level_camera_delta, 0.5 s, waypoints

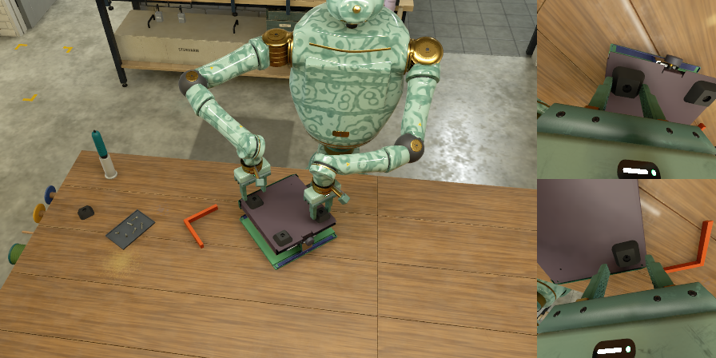R -85 1236 1091, 0 100 0, -85 0 -52, 62. L 133 1258 1019, -1 100 0, -85 -1 -52, 47. Base. Camera 1385, -2 73 68, 100 3 0

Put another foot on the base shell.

R500500500 L502511495499501500496 B500500500
